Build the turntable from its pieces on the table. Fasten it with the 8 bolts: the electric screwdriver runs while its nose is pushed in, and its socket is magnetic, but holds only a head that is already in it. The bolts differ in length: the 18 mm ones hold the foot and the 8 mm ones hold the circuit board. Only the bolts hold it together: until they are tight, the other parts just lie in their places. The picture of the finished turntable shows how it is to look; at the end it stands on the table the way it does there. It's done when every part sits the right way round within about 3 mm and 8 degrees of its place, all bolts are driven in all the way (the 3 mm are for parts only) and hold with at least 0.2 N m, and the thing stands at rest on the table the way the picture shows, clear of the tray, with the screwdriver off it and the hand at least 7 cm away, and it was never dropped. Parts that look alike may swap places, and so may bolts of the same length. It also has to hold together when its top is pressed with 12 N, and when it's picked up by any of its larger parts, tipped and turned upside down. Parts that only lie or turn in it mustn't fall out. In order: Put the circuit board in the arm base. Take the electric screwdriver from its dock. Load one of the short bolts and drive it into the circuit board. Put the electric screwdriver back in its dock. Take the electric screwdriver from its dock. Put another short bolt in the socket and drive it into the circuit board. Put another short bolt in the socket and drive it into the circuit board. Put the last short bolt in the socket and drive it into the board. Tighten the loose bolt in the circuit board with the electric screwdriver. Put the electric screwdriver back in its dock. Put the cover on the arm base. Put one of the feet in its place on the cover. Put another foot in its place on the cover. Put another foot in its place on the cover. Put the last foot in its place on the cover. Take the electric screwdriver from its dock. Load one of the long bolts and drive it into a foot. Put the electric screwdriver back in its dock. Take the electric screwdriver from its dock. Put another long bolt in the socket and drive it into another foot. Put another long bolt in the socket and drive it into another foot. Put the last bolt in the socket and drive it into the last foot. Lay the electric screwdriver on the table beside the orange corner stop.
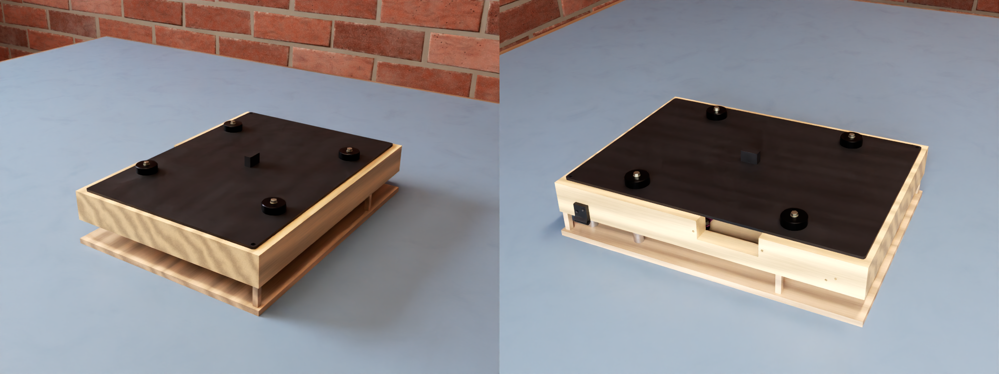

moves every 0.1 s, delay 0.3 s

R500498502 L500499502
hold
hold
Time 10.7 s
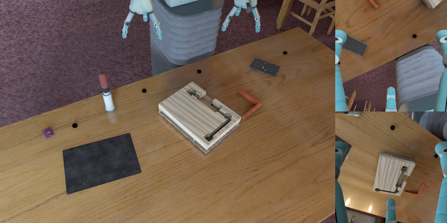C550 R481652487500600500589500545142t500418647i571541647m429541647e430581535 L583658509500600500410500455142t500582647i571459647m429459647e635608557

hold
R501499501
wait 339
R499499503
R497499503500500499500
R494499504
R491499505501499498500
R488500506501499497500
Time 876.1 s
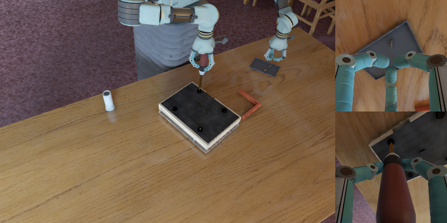C550 R542690476501600499469499405025t500479645i524512646m488507642e472621471 L651733540500600501581500442009t500512633i511494633m489494633e646660609

Rt502522488i469474474
Rt502522488
Rt502523487i468474473
Rt502523487
Rt502522488
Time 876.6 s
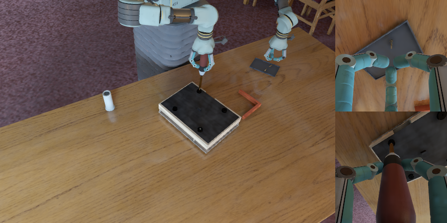C550 R542691477501600499469499405025t500479645i524512646m488507642e472621471 L651733540500600501581500442009t500512633i511494633m489494633e646660609

Rt502522488i469474474
Rt502522488
Rt502523487i468474473
Rt502523487
Rt502522488
Rt502522488i469474474
Rt502522488
Rt502523487i468474473
Rt502523487
Rt502522488
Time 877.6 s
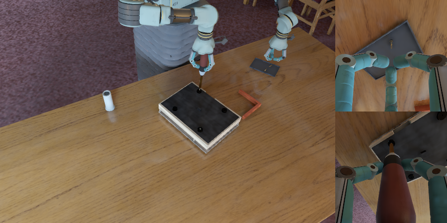C550 R542691476501600499469499405025t500479645i524512646m488507642e472622471 L651733540500600501581500442009t500512633i511494633m489494633e646660609

Rt502522488i469474474
Rt502522488
Rt502523487i468474473
R498498501t502523487
Rt502522488m513493492
R497498500t502522488i469474474
R498498500t502522488
Rt502522488i468474473
Rt502523488
Rt502523488
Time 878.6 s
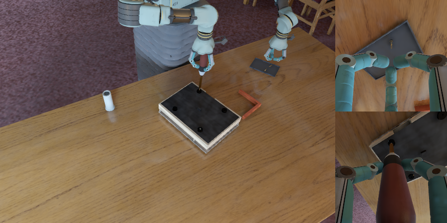C550 R542691476501600499469499405025t500479645i524512646m488507642e471622471 L651733540500600501581500442009t500512633i511494633m489494633e646660609

Rt502522488
Rt502522488
Rt502522488
Rt502522488
Rt502522488
Rt502522488
Rt502522488
Rt502522488
Rt502522488
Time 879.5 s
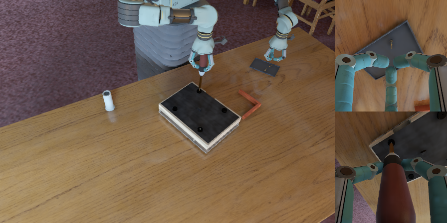C550 R541691476501600499469499405025t500479645i523512646m488507642e471622471 L651733540500600501581500442009t500512633i511494633m489494633e646660609

Rt502522487
Rt502522487
Rt502522488
R499498501t502522488
R499499501t502522488
Rt502522488
Rt502522488
Rt502522488
Rt502522488m513494492
Rt502522488
Rt502523488
Rt502523488
Rt502522488
Rt502522488
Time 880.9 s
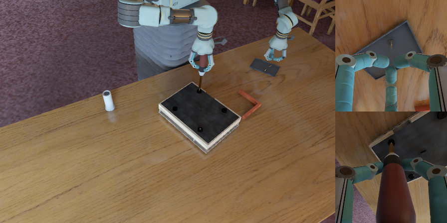C550 R541691476501600499469499405025t500479644i523512646m488507642e471622471 L651733540500600501581500442009t500512633i511494633m489494633e646660609

Rt502523488
Rt502523488
Rt502523488
Rt502522488
Rt502522488
Rt502523488
Rt502523487
Rt502523488
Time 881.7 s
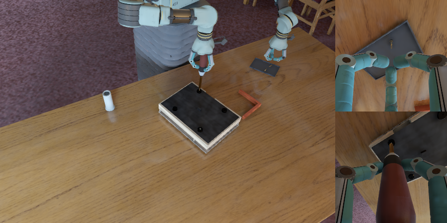C550 R541691476501600499469499405025t500479644i523512646m488507642e471622471 L651733540500600501581500442009t500512633i511494633m489494633e646660609

R499500501t502522488
R499502500t502522488
R498503500t502523488
R499498501t502523488i469474474
R499496501t502523488
Rt502522488
Rt502522488
Rt502523488
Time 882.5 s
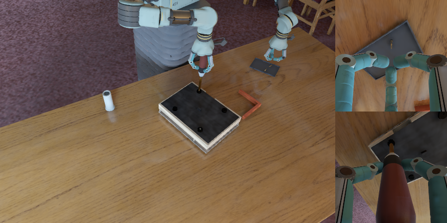C550 R541692476501600499469499405025t500479645i523512646m488507642e471622470 L651733540500600501581500442009t500512633i511494633m489494633e646660609

Rt502523488i468474473
Rt502523488
Rt502522488i469474474
Rt502522488
Rt502523488
Rt502523488i468474473
Rt502522488
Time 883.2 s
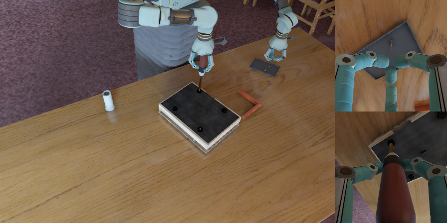C550 R541692476501600499469499405025t500479645i523512646m488507642e471622471 L651733540500600501581500442009t500512633i511494633m489494633e646660609

Rt502522488i469474474
Rt502522488
Rt502523488
Rt502523488i468474473
Rt502522488
Rt502522488i469474474
Rt502522488
Rt502523488
Rt502523488i468474473
Rt502522488
Rt502522488i469474474
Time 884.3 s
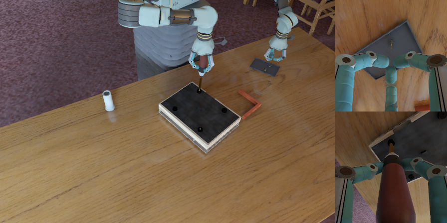C550 R541692476501600499469499405025t500479645i524512646m488507642e471622471 L651733540500600501581500442009t500512633i511494633m489494633e646660609

Rt502522488
Rt502523488
Rt502523488i468474473
Rt502522488i468474474
Rt502522488i469474474
R499496501t502522488
R499495501t502523488
Rt502523488i468474473
Rt502522488i468474474m512493492
Rt502522488
Rt502522488
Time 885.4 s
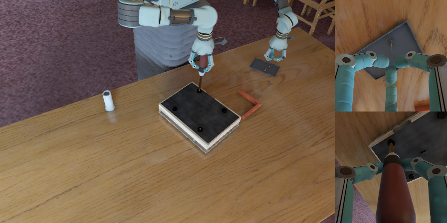C550 R541691476501600499469499405025t500479645i524512646m488507642e471622471 L651733540500600501581500442009t500512633i511494633m489494633e646660609

Rt502522488i468474473
Rt502522488
Rt502522488
Rt502522488
Rt502522488
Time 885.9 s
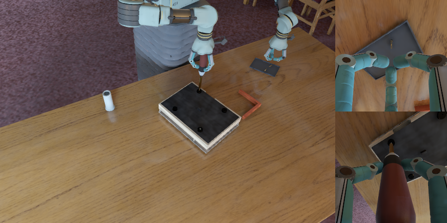C550 R541691476501600499469499405025t500479645i523512646m488506642e471622471 L651733540500600501581500442009t500512633i511494633m489494633e646660609

Rt502522488
Rt502522488
Rt502522488
Rt502522488
Rt502522488
Rt502522488
Rt502522488
Rt502522488
Rt502522488
R499499501t502522488
R499500501t502522488
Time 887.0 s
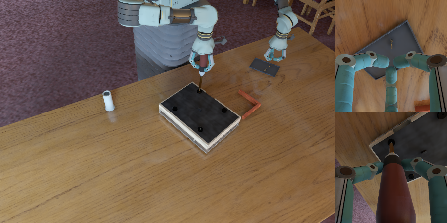C550 R541691476501600499469499405025t500479645i523512646m488506642e471622471 L651733540500600501581500442009t500512633i511494633m489494633e646660609

R499501500t502522488m513494492
R499502500t502522488
R499502500t502522488
R499502500t502522488
R499502500t502522488
R499502500t502522488
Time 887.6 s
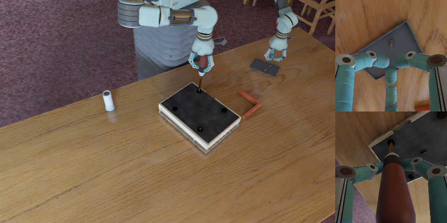C550 R541692476501600499469499405025t500479645i524512646m488506642e471622471 L651733540500600501581500442009t500512633i511494633m489494633e646660609

R499502500t502522488
R499502500t502522488
Rt502522488
R499499501t502522488
Rt502522488
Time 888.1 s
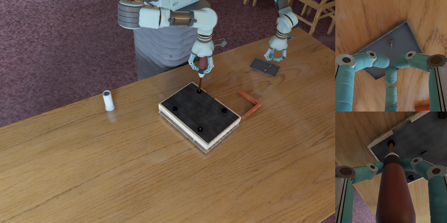C550 R541694476501600499469499405025t500479645i524512646m488506642e471623470 L651733540500600501581500442009t500512633i511494633m489494633e646660609

Rt502522488
Rt502522488
Rt502522488
Rt502522488
Rt502522488
Rt502522488
Rt502522488
Rt502522488
Rt502522488
Rt502522488
Rt502522488m512494492
Rt502522488
Rt502522488
Rt502522488
Rt502522488
Rt502522488
Rt502522488
Rt502522488
Rt502522488
Rt502522488
Rt502522488
Rt502522488
Rt502522488
Rt502522488
R499500501t502522488
R499503501t502522488
R499506501t502522488
R499508501t502521489i469474474m512494493
R499508501t502521489
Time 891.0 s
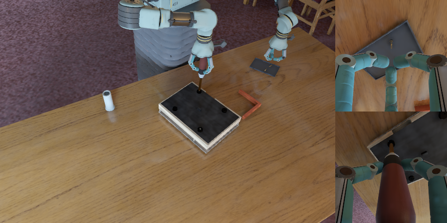C550 R541694476502600499469499405025t500479645i523512646m488506642e471624470 L651733540500600501581500442009t500512633i511494633m489494633e646660609

R499508500t502521489
R499508500t502521489
R498509500t502521489
R498510500t502520490
R498511500t502520490
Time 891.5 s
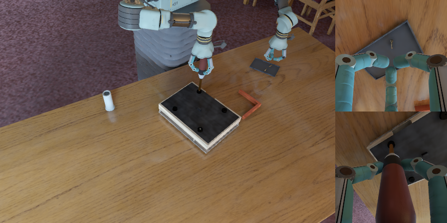C550 R542696476502600498469499405025t500479645i523512646m488506642e472624470 L651733540500600500581500442009t500512633i511494633m489494633e646660609

Rt500522488i467482479m522488484
hold
hold
Rm522489484
R497511500
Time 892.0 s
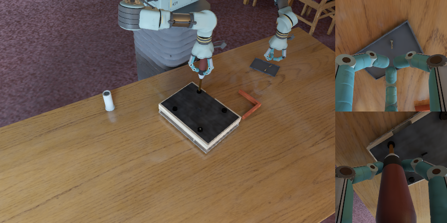C550 R542696476502600498469499405024t500479644i522514645m488506642e472625470 L651733540500600500581500442009t500512633i511494633m489494633e646660609

hold
hold
R497511500
hold
hold
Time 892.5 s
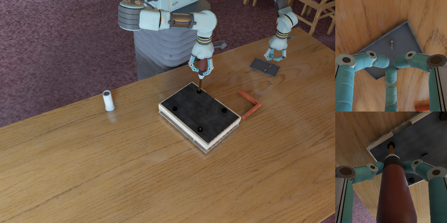C550 R542696476502600498469499405024t500479644i521515645m487505642e472625470 L651733540500600500581500442009t500512633i511494633m489494633e646660609

R497511500
hold
R497511500
hold
R497511500
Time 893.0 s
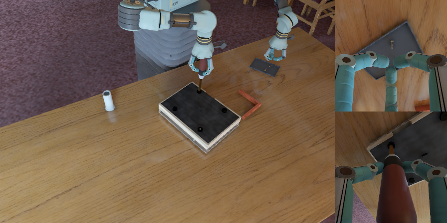C550 R542696476503600498469499405024t500479644i521515645m487505642e472625470 L651733540500600500581500442009t500512633i511494633m489494633e646660609

hold
R497512500
hold
R497511500
hold
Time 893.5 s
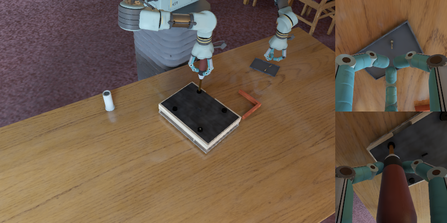C550 R542696476503600498469499405024t500479644i521515645m487505642e472625470 L651733540500600500581500442009t500512633i511494633m489494633e646660609

hold
hold
R497511500
hold
R497511500
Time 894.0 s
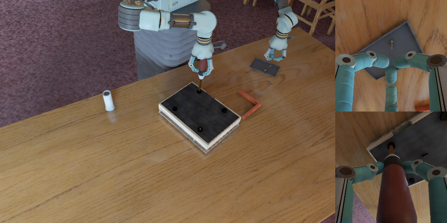C550 R542697476503600498469499405024t500479644i521515645m487505642e472625470 L651733540500600500581500442009t500512633i511494633m489494633e646660609

hold
R497511500
hold
R497512500
hold
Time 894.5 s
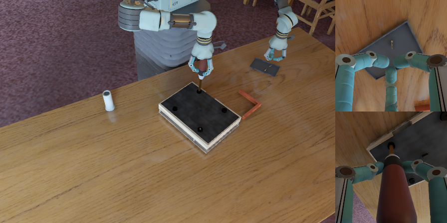C550 R542697476503600498469499405024t500480644i521515645m487505642e472626470 L651733540500600500581500442009t500512633i511494633m489494633e646660609

R497511500
hold
hold
hold
R497511500
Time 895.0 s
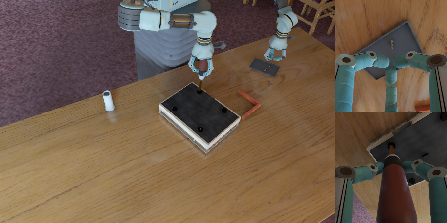C550 R542697476503600498469499405024t500480644i521515645m487505642e472626470 L651733540500600500581500442009t500512633i511494633m489494633e646660609

hold
R497511500
hold
hold
R497511500
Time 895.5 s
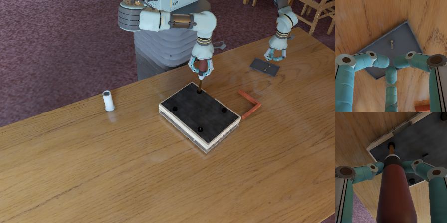C550 R542697476503600498469499405024t500480644i521515645m487505642e472626470 L651733540500600500581500442009t500512633i511494633m489494633e646660609

hold
R497511500
hold
hold
R498511499
